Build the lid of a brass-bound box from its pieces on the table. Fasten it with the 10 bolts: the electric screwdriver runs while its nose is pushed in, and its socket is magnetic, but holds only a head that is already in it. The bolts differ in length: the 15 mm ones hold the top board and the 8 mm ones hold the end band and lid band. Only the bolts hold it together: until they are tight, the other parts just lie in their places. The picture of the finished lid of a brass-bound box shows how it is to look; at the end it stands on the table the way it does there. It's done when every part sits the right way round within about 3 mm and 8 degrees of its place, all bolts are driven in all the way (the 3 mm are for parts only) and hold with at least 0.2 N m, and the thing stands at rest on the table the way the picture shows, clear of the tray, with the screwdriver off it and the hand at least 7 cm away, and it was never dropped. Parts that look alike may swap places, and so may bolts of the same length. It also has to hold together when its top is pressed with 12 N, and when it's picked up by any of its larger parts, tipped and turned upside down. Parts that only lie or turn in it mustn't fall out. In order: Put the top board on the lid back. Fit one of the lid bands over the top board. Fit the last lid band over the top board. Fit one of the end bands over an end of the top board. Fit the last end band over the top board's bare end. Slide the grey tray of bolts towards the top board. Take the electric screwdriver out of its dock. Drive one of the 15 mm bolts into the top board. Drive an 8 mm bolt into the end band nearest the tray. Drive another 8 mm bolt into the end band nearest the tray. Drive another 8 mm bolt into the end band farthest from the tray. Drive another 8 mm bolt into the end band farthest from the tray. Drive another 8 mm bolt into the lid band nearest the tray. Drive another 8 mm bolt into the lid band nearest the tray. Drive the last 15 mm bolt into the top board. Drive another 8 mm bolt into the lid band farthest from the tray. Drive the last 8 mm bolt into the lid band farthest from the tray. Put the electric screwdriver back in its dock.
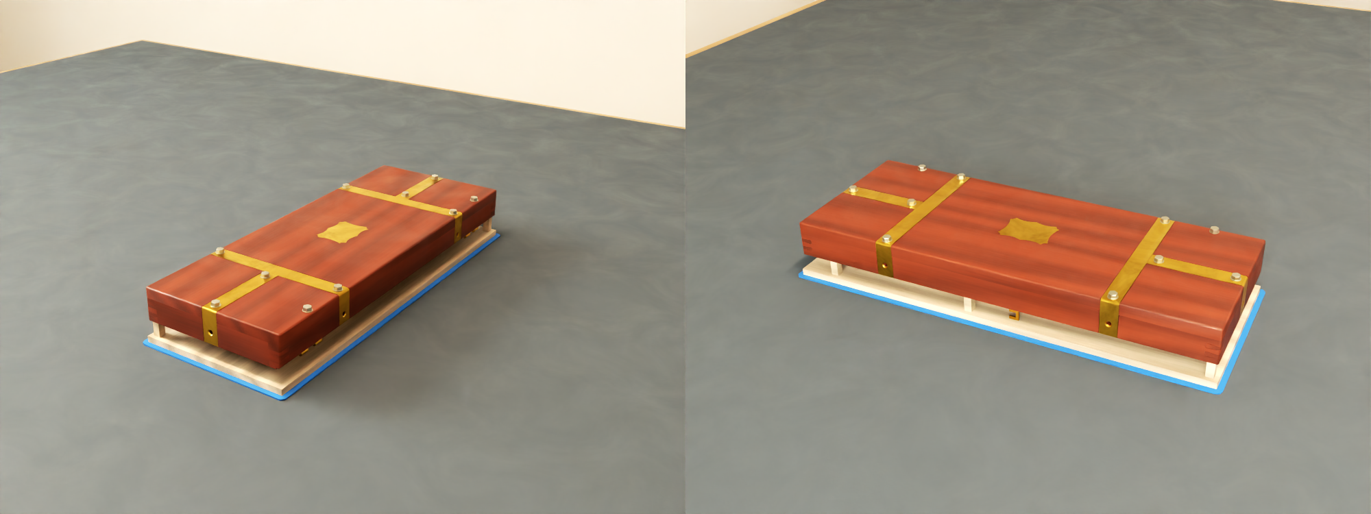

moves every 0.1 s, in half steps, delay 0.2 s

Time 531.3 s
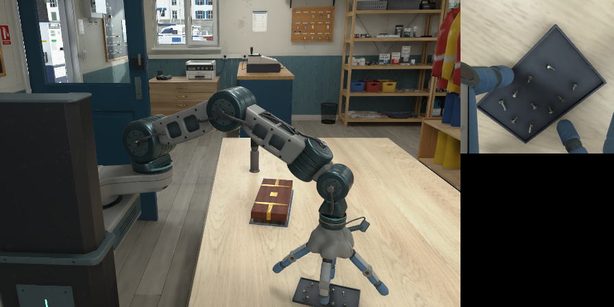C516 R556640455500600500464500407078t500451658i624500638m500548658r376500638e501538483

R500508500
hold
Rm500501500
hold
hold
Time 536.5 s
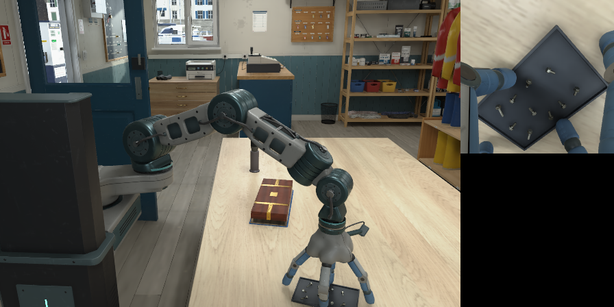C516 R556641455500600500464500407072t500455657i597500656m500546657r403500656e501538483

hold
hold
hold
hold
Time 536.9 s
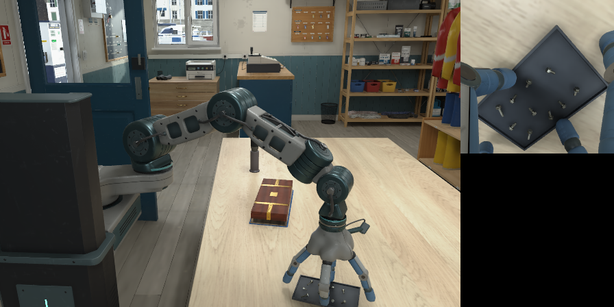C516 R557640455500600500464500407072t500455657i597500656m500546657r403500656e500538483

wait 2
R499494501
R494494508
R486494524500498500500
R476494539500496500500
R468494551500494500500
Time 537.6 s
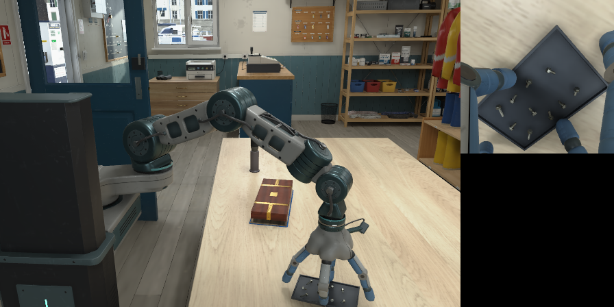C516 R556640457501600500464500407072t500455657i597500656m500546658r403500656e500537485

R463494557500494500500
R462492559500494500500
R461492561500494500500
R461492561500494500500
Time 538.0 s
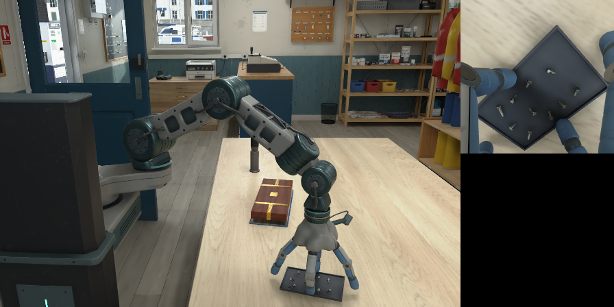C516 R548640469501600500468500405072t500455657i597500656m500546658r403500656e496530493

R460494562500494503500
R461492561500494503500
R462494559501494501500
R464494558500494500500
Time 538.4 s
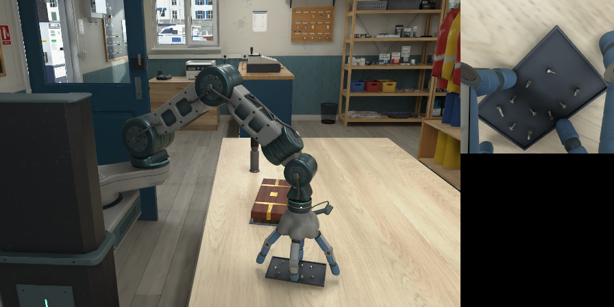C516 R540639482501600500473500404072t500455657i597500656m500546658r403500656e491524502

R464494555500494500500
R463494557501494501500
R463494557501494501500
R463494557500494500500
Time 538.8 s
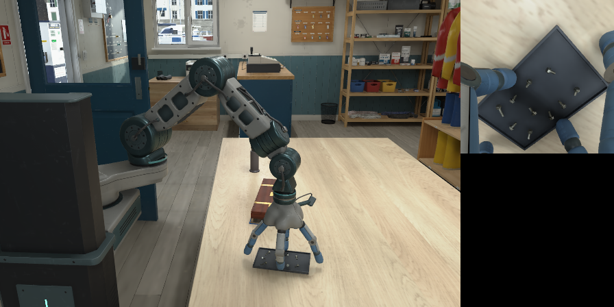C516 R532639494501600500477500403072t500455657i597500656m500546658r403500656e487520509

R463494557499494501500
R462494559500494503500
R464494561501494501500
R465494560500494500500
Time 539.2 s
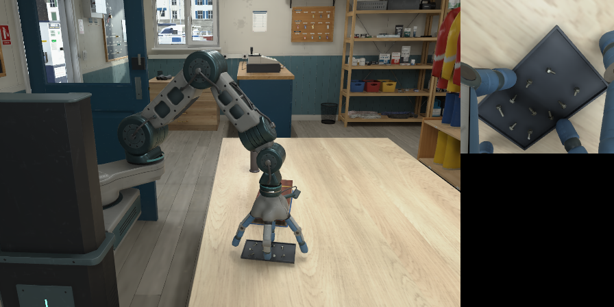C516 R525639506500600500481500402072t500455657i597500656m500546658r403500656e482517517

R464492558500494500500
R464494558500494500500
R465496557500494500500
R468496551500494500500
